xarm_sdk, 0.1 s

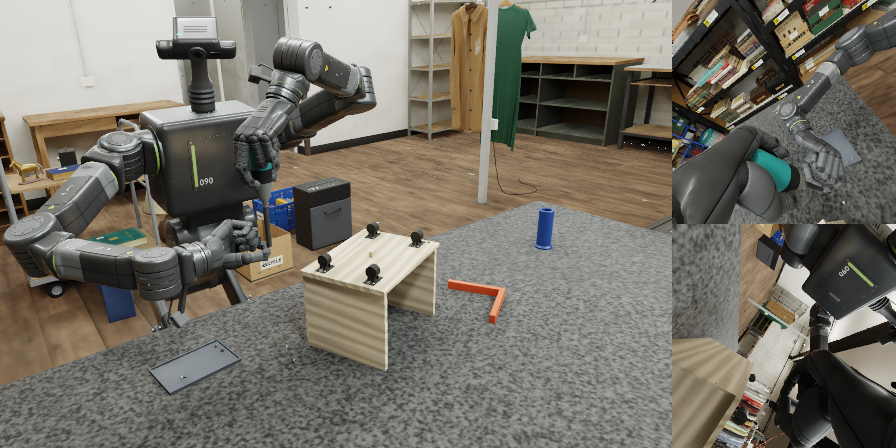R 523 -87 214, 40 91 -8, -92 40 4, 0, tips 17 40 106, 19 52 108, 7 45 63, -10 43 56, -22 42 51. L 521 -98 355, 1 1 -100, -24 97 1, 29, tips 15 -20 124, 23 -64 126, 6 -64 125, -10 -43 56, -22 -42 51. Base. Camera 1336 -492 600, -77 53 -35, 57 82 -4
right.set_servo_cartesian([522.5, -87.0, 214.2, 156.3, 84.9, -137.2])
right.set_gripper_position(0)
right.move_thumb(16.8, 39.8, 106.3)
right.move_index(19.1, 52.0, 108.2)
right.move_middle(6.7, 45.5, 62.8)
right.move_ring(-10.1, 43.0, 56.1)
right.move_little(-22.2, 42.1, 50.8)
left.set_servo_cartesian([521.2, -97.6, 354.9, 179.4, 0.5, -166.4])
left.set_gripper_position(257)
left.move_thumb(14.9, -20.1, 124.0)
left.move_index(23.5, -63.8, 125.6)
left.move_middle(6.2, -64.3, 125.2)
left.move_ring(-10.2, -43.0, 56.3)
left.move_little(-22.0, -41.9, 50.8)
base.move(0.0, 0.0, 0.0)

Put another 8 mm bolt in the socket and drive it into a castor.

right.set_servo_cartesian([522.6, -87.0, 215.3, 156.3, 84.9, -137.2])
right.move_thumb(18.2, 53.6, 97.3)
right.move_index(22.3, 37.9, 97.7)
right.move_middle(6.7, 45.5, 62.7)
right.move_ring(-10.2, 43.2, 55.9)
right.move_little(-21.8, 42.1, 50.7)
left.set_servo_cartesian([520.5, -97.8, 354.8, 179.4, 0.4, -175.4])
left.set_gripper_position(126)
left.move_thumb(16.6, -46.1, 117.0)
left.move_index(21.2, -50.8, 121.5)
left.move_middle(5.6, -53.4, 121.0)
left.move_ring(-10.2, -42.8, 56.0)
left.move_little(-21.4, -41.4, 50.7)
